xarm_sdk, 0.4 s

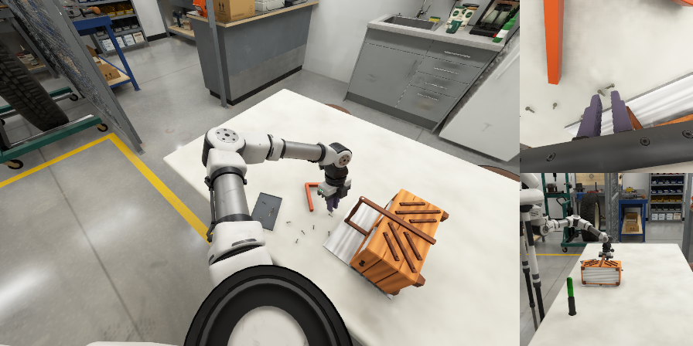R 661 -227 40, -23 -16 -96, 56 -83 0, 15. Base. Head 5 49. Camera 248 7 682, 65 6 -76, 9 -100 0
arm.set_servo_cartesian([660.9, -227.5, 40.0, -180.0, 16.3, 34.3])
arm.set_gripper_position(116)
base.move(0.0, 0.0, 0.0)
head.move(5.4, 49.1)

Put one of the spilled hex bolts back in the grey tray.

arm.set_servo_cartesian([661.9, -232.1, 38.9, -180.1, 19.9, 17.1])
base.move(-0.1, -0.1, 0.0)
